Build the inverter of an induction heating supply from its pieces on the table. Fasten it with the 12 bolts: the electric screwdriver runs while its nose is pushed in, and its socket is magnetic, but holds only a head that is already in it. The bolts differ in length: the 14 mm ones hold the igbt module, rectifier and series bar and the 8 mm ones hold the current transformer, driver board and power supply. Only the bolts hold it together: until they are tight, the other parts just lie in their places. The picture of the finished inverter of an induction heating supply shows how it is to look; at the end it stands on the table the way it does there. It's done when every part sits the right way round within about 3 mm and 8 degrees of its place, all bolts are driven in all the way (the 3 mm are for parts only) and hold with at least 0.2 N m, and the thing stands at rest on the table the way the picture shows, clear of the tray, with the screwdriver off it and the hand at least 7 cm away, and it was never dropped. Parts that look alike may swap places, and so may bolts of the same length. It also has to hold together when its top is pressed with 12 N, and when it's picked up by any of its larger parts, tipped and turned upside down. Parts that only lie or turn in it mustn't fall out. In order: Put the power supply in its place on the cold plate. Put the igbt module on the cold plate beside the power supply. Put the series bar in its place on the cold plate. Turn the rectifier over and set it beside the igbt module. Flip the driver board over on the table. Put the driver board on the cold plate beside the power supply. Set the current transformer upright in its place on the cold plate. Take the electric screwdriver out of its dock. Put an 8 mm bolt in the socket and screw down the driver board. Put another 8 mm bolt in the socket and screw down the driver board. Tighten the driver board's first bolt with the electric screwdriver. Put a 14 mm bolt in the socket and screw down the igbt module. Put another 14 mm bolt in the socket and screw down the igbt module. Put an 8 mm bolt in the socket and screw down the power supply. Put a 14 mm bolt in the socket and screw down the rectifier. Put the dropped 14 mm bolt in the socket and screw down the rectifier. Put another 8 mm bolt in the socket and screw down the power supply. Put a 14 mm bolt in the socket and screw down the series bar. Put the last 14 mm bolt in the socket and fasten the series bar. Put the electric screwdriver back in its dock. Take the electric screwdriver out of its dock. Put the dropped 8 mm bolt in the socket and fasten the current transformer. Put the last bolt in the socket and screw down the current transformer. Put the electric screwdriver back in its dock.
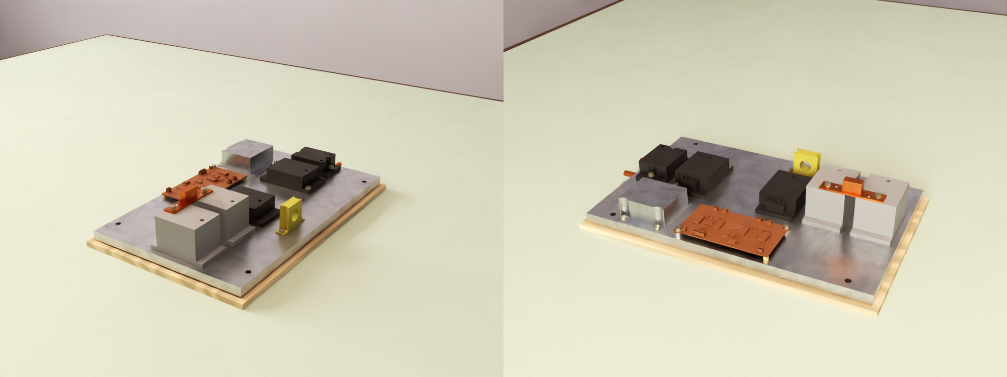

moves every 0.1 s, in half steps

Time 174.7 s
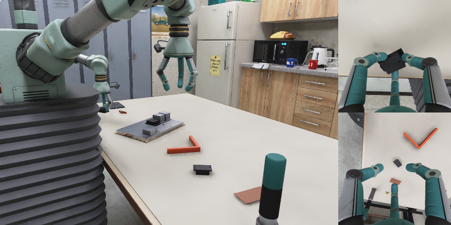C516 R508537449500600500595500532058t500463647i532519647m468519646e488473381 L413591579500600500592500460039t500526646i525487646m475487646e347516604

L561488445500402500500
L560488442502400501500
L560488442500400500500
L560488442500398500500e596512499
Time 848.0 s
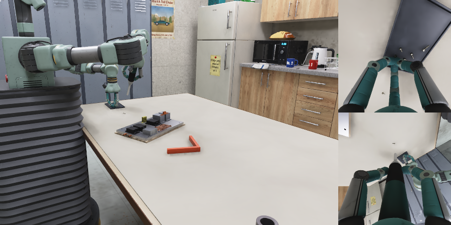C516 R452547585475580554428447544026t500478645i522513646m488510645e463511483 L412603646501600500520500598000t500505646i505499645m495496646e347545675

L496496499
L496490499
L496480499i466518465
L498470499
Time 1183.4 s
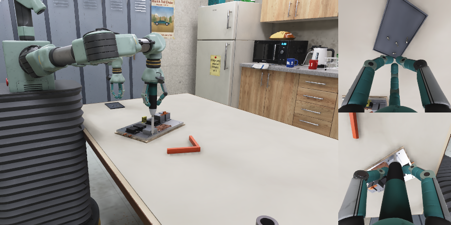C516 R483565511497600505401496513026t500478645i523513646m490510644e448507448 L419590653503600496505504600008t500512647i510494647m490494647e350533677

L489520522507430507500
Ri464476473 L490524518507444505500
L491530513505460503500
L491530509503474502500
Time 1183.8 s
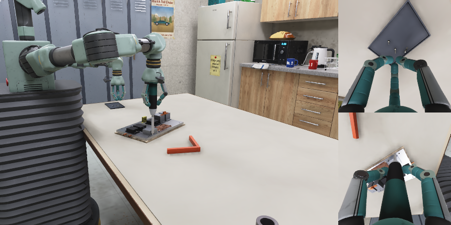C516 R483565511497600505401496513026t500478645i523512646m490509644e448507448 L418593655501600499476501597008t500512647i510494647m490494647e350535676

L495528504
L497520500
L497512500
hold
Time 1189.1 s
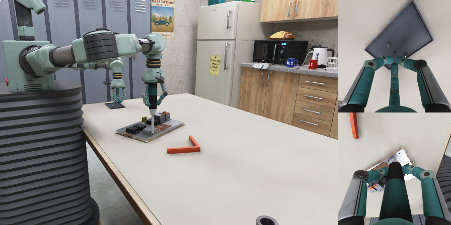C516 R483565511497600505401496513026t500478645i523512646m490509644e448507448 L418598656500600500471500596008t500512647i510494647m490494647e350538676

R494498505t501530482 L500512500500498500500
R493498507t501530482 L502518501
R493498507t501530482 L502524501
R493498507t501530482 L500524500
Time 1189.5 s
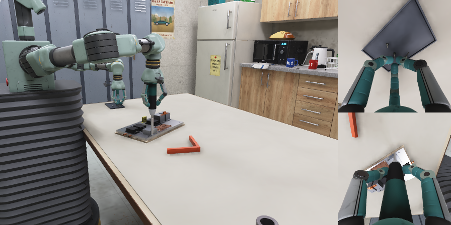C516 R483566512497600505401496513026t500478645i523512646m490509644e448507448 L418601656500600500470500595008t500512647i510494647m490494647e351540676

R493498507t501530482e503494507 L500520500
Rt501530482 L498512499
R495498504t501530482m525479477 L498506499
R496498502t501530482
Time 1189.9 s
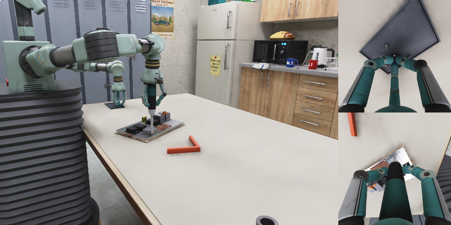C516 R482566513497600505401496513026t500478645i523512646m490509644e448507448 L419603656500600500470500595008t500512647i510494647m490494646e351541675

R497500500t501530482
R497500500t501530482
R497500500t501530482i463476472 Li500499500
Rt501530482
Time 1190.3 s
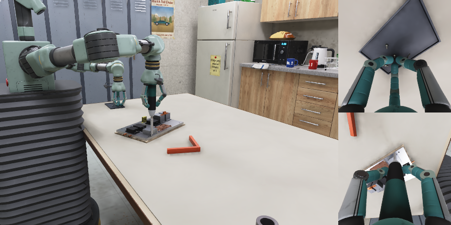C516 R482567513497600505401496513026t500478645i523512646m490509644e448507449 L419603656500600500470500595007t500512646i510494646m490494646e351541675

Rt501530482
Rt501530482
Rt501530482
Rt501530482
Rt501530482
Rt501530482 Lm499499500
Rt501530482
Rt501530482 Lm499499501
Rt501530482
Rt501530482
Rt501530482
Rt501530482m525479478
Rt501530482
Rt501530482 Lm499500500
Rt501530482
Rt501530482
Rt501530482 Lt500501501
Rt501530482
Rt501530482
Rt501530482
Rt501530482
Rt501530482
Rt501530482
Rt501530482
Rt501530482
Rt501530482
Rt501530482
Rt501530482 Lt500495500i496503500m504502500
Rt501530482
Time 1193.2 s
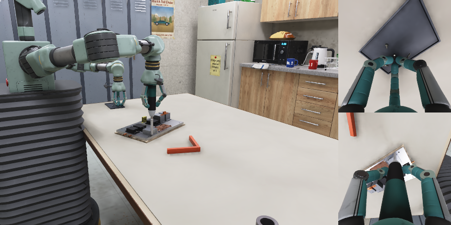C516 R482567513497600505401496513026t500478645i523512646m490509644e448507449 L419603656500600501470499595007t500511647i510494647m490494647e351541675

Rt501530482 Lt500494500i496503500m504502500
Rt501530482 Lt500496500i496503500m505502500
Rt501530482 Lt500495498i494503497m506503497
R497496500t501530482 Lt500486492i483510489m516510489
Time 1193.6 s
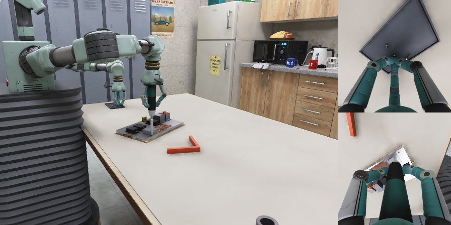C516 R482567513497600505401496513026t500478645i523512646m490509644e448507449 L419603656500600501470499595000t500507647i506496647m493496647e351541675

R497498500t501530482 Lt500478486i474515480m525515480
Lt500477485i473516478m527516478
R496500499 Lt500479486m526515479
hold
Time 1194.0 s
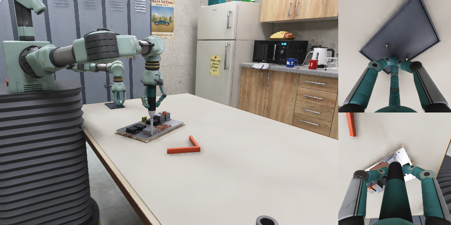C516 R482567513497600505401496513026t500478645i523512646m490509644e448507448 L419603656500600500470500595000t500504646i504498646m494496646e351541675

Rt501530481
R497498500t501530481 L497494500
Rm524479478 L497488500
Rt501530482 L497478500
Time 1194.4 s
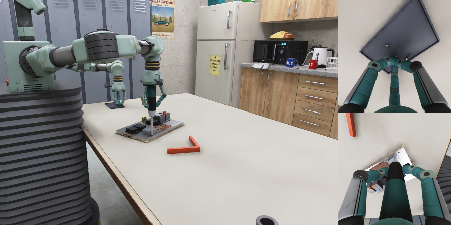C516 R482568513497600505401496513026t500478645i523512646m490509644e448507448 L419603656500600500470500595000t500504646i504498646m494496646e351541675

Rt501530482 L497470500
Rt501530482 L497470500
Rt501530482 L497476500
Rt501530482 L497484500
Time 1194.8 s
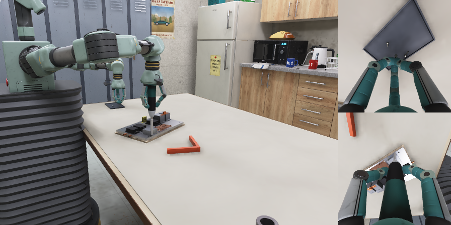C516 R482568513497600505401496513026t500478645i523512646m490509644e448507448 L418599656500600500470500595000t500504646i504498646m494496646e351539676

Rt501530482
Rt501530482
Rt501530482
Rt501530482
Rt501530482m524479479
Rt501530482
Rt501530482
Rt501530482
Rt501530482 L498498499
Rt501530482
Rt501530482
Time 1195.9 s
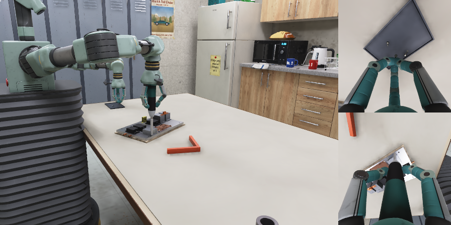C516 R482568513497600505401496513026t500478645i523512646m490509644e448507448 L418598656500600500470500595000t500504646i504498646m494496646e351538676

Rt501530482
Rt501530482
Rt501530482
Rt501530482
Rt501530482
Rt501530482
Rt501530482
Rt501530482
Rt501530482
Rt501530482
Rt501530482
Rt501530482
Rt501530482
Rt501530482
Rt501530482
Rt501530482
Rt501530482
Rt501530482i463475472
Rt501530482m524480479
Rt501530482
Rt501530482
Rt501530482
Rt501530482
Rt501530482
Rt501530482
Rt501530482
Rt501530482
Rt501530482
Rt501530482
Rt501530482
Rt501530482
Rt501530482
Rt501530482
Rt501530482
Rt501530482
Rt501530482
Rt501530482
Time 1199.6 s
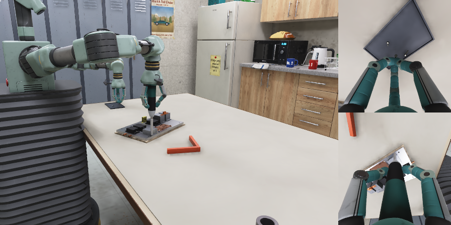C516 R482568513497600505401496513026t500478645i523512646m490509644e448507448 L418598656500600500470500595000t500504646i504498646m494496646e351538676

Rt501530482
Rt501530482
R497500500t501530482
R497502500t501530482
Rt501530482
R497504500t501530482m523480480
R497506500t501530482
Rt501530482
Rt501530482
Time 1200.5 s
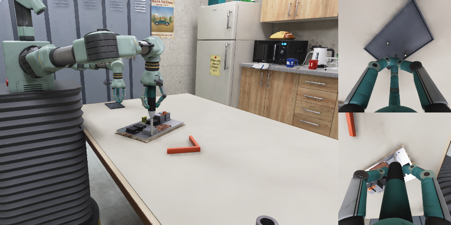C516 R482568513497600505401496513026t500478645i523512646m490509644e448507449 L418598656500600500470500595000t500504646i504498646m494496646e351538676

Rt501530482
Rt501530482
Rt501530482
Rt501530482
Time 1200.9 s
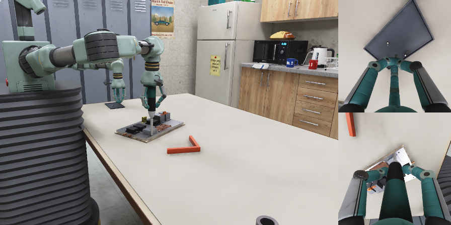C516 R482568513497600505401496513026t500478645i523512646m490509644e448507449 L418598656500600500470500595000t500504646i504498646m494496646e351538676

Rt501530482
Rt501530482
Rt501530482
Rt501530482
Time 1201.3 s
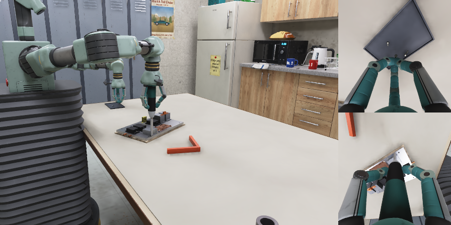C516 R482568513497600505401496513026t500478645i523512646m490509644e448507449 L418598656500600500470500595000t500504646i504498646m494496646e351538676

Rt501530482
Rt501530482
Rt501530482
Rt501530482
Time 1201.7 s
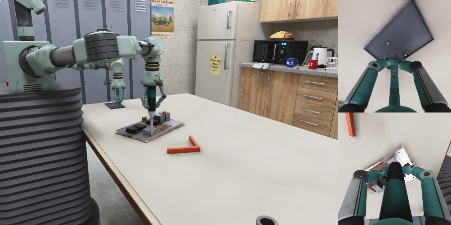C516 R482568513497600505401496513026t500478645i523512646m490509644e448507449 L418598656500600500470500595000t500504646i504498646m494496646e351538676

R497510500t501530482
R497526500t501530482
R497540500t501530482
R496548499t501530482
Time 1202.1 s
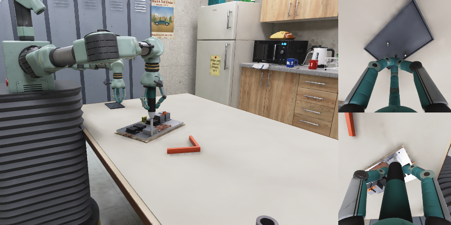C516 R482569513497600505401497513026t500478645i523512646m490509644e449508449 L418598656500600500470500595000t500504646i504498646m494496646e351538676

R497552498t500529484i462479473m528480474
R498552496
hold
R499552494
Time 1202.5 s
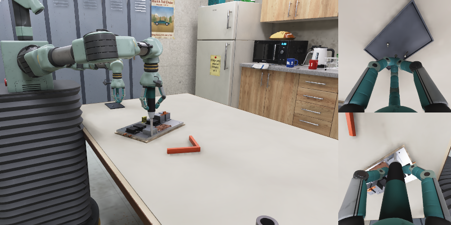C516 R481570514499600504401498513025t500478644i524513645m491510643e449508449 L418598656500600500470500595000t500504646i504498646m494496646e351539676

hold
hold
hold
hold
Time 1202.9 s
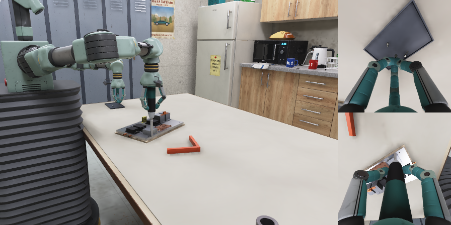C516 R482570514499600504401498513025t500478644i524513645m491510643e449508450 L418598656500600500470500595000t500504646i504498646m494496646e351539675

hold
hold
hold
hold
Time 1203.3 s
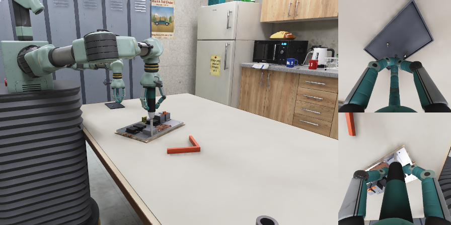C516 R482570514498600504401498513026t500478644i524513645m491510643e449508450 L418598656500600500470500595000t500504646i504498646m494496646e351539675

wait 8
R497546493 L504496498
R499534494 L504490498
R500518493 L503482495500504500500
R500494493 L504476491498512499500
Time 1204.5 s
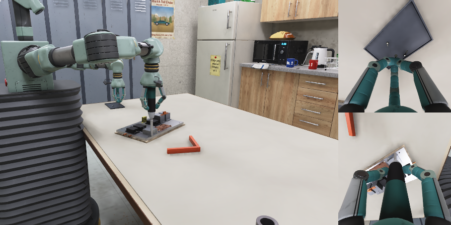C516 R482570514498600504401498513026t500478644i524513645m491510643e449508450 L418597656500600500470500595000t500504646i504498646m494496646e351538676

R499470492 L505472486497526498500
R497446493 L504468481496540495500
R496432495m528479474 L503468475495554494500
R496432499 L505474469494568491500
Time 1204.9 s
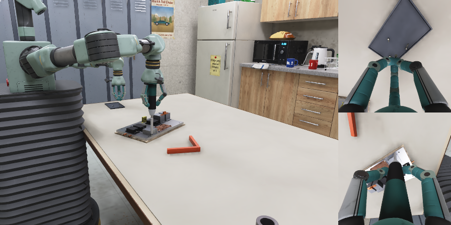C516 R482565513496600505401496513026t500478645i523513645m491510644e448506449 L420593653502600498488502599000t500504646i504498646m494496646e351535676

R496446499 L509482467492580490500
L514486463492588487500
L515488462490592486500
L513488460491594484500
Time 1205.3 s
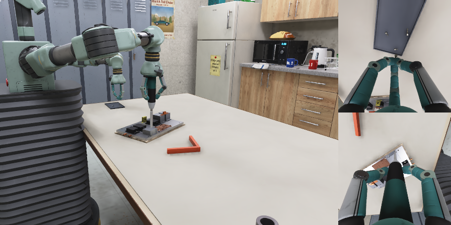C516 R482559513497600505401496513026t500478645i523513645m491510644e448504449 L422590648506600492533505594000t500504646i504498646m494496646e352533676

R497494500 L513490460493594483500
L513490460495594479500
L513490460496592478500
L512490462496592478500
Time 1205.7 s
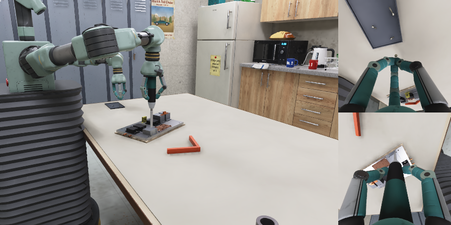C516 R482558513497600505401496513026t500478645i523513645m491510644e448504449 L424589641510598485576503565000t500504646i504498646m494496646e353532676

L512490462497592476500
L513490460498592474500
Ri463477473 L513488460498590472500
Rm529480473 L512488459499590470500
